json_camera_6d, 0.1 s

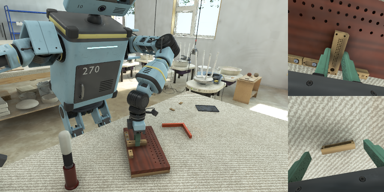R -437 307 448, -3 93 37, 83 23 -50, 109. L -33 208 806, -4 93 37, 21 37 -90, 24. Base. Camera 1303, 4 -93 -37
{"right": {"position": [-0.437, 0.307, 0.448], "rotation": [0.549, -0.291, 0.783, 0.835, 0.230, -0.500], "gripper": 0.109}, "left": {"position": [-0.033, 0.208, 0.806], "rotation": [0.976, -0.045, 0.212, 0.213, 0.370, -0.904], "gripper": 0.024}, "base": [0.000, 0.000, 0.000]}

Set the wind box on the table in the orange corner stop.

{"right": {"position": [-0.437, 0.307, 0.448], "rotation": [0.549, -0.291, 0.783, 0.835, 0.230, -0.500], "gripper": 0.109}, "left": {"position": [-0.033, 0.210, 0.807], "rotation": [0.976, -0.044, 0.211, 0.212, 0.369, -0.905], "gripper": 0.000}, "base": [0.000, 0.000, 0.000]}
